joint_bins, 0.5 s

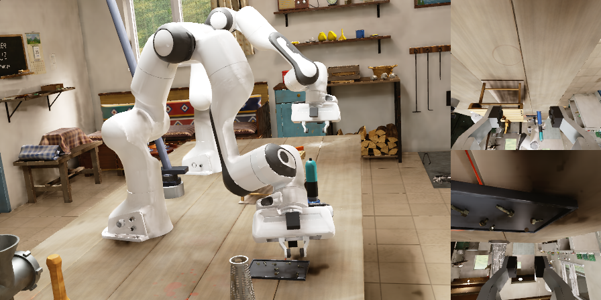R joints -15 30 -9 126 -94 32 -35, 553 -630 56, 13 -70 -71, 98 19 0, 22. L joints -9 6 6 138 35 45 -126, 531 337 164, -5 -41 -91, 99 -11 0, 60. Camera 720 -1784 579, -26 94 -22, 97 24 -9

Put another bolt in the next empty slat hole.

128 134 128 125 125 128 133 71 128 128 128 128 128 128 128 192
